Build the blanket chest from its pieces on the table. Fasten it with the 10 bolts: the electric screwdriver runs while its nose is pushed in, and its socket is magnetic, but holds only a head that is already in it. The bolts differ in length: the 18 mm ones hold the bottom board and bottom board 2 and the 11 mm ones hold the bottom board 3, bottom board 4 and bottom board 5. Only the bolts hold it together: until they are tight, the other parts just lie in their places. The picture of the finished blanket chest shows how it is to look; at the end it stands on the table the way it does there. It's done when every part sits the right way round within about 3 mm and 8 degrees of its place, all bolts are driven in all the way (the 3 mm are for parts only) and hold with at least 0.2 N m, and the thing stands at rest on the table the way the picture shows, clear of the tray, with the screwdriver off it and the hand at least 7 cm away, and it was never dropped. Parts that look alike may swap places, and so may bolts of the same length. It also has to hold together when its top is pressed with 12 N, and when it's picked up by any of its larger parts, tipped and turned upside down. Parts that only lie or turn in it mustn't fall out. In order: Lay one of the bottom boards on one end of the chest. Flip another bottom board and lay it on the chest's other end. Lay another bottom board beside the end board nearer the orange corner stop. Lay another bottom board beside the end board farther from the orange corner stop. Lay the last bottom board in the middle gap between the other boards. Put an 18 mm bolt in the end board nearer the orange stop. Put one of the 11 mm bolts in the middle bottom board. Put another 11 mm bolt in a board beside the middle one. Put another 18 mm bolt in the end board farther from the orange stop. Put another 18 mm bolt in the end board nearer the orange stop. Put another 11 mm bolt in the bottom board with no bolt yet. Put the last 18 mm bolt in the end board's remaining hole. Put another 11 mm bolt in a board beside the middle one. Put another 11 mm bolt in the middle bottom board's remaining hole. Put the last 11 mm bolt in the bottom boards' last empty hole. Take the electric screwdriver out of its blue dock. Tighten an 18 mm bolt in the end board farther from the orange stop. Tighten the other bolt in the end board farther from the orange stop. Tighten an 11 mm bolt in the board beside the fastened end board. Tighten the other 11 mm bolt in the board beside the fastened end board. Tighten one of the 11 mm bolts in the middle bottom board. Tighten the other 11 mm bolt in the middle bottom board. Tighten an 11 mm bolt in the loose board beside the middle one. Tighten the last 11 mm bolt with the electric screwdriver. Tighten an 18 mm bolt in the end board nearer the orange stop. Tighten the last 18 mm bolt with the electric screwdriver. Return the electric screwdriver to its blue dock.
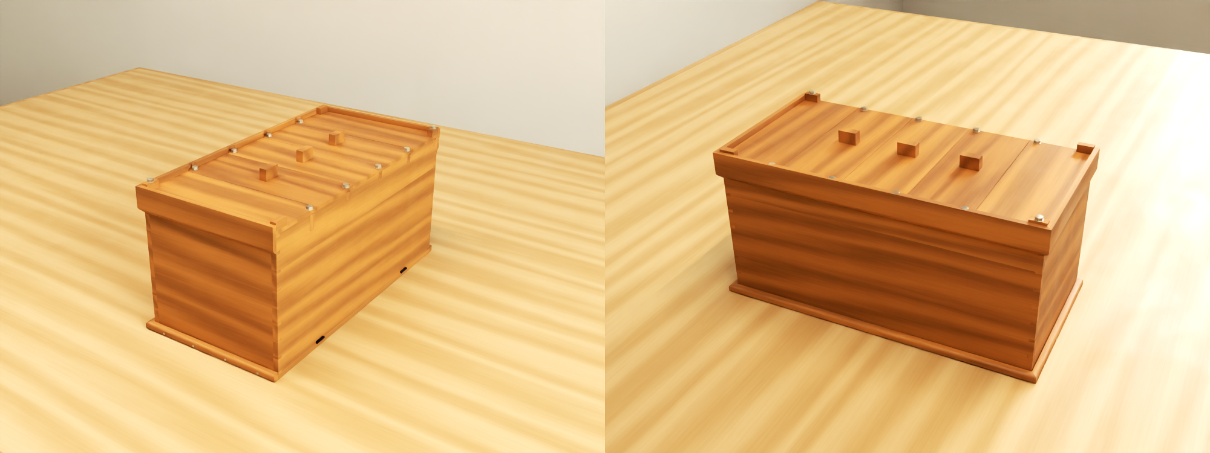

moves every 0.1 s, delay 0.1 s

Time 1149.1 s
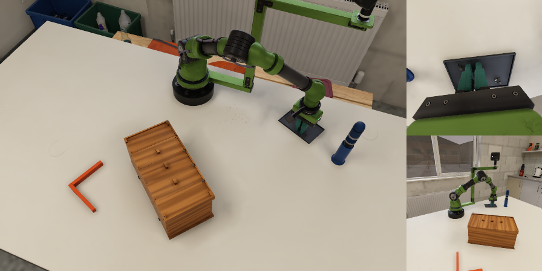C555 R593749435505600505428500569010e525649433

R500502500500500500490
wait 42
R500501500
R500499500
R500497500
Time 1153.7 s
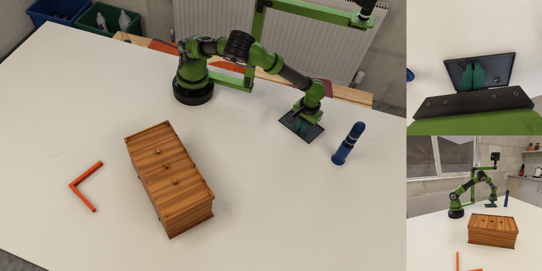C555 R593749435505600505428500569006e525649433

R500493500
R500488500500502500500
R500480499500506498500
R500473497499511497500e486485506
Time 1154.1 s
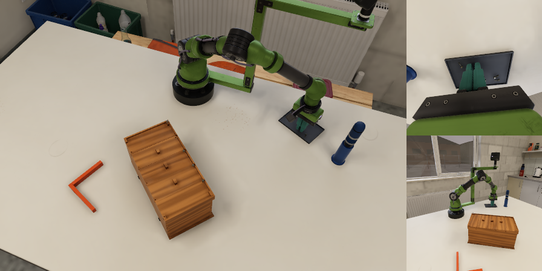C555 R593746435505600505428500570006e524648434

R498466494499518496500
R496460491499524495500
R494457487500528493500
R491457483501531491500
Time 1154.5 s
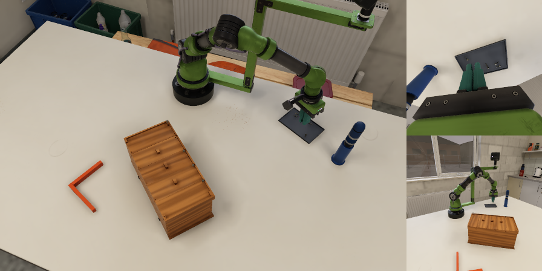C555 R592731432512599501449505586006e516639438

R487459478501532491500
R483462475502531491500
R480466471503531490500
R477470469504531489500
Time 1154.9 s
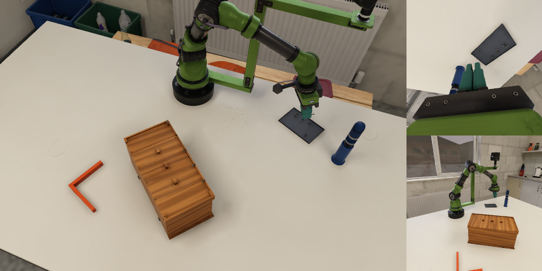C555 R586713423525597494496507600006e504628449

R473475468506530488500
R470480466507530488500
R468485467507529487500
R465489468508529487500
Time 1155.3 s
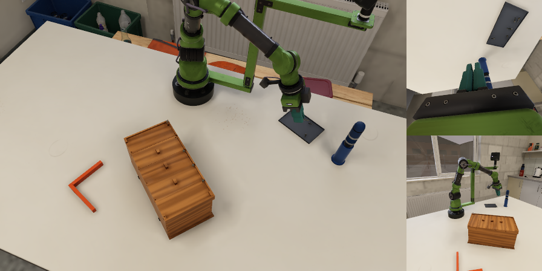C555 R575702408538592487542495591006e494623458

R462493470509528487500
R461495472510528486500
R459497473510527485500
R458498475511526484500
